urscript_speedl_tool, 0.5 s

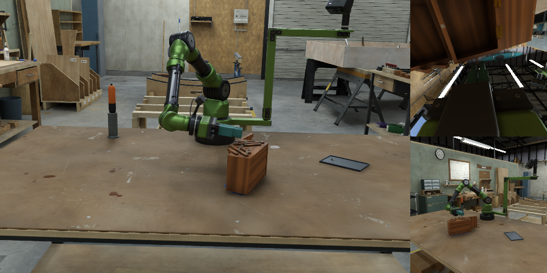R 112 324 1253, 99 13 -9, 9 -1 100, 6. Camera 473, 1 26 97, 100 -3 0

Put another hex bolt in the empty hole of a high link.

speedl(in_tool([0.006, 0.000, 0.001, 0.00, 0.00, 0.00]), a=5)
rq_move(254)
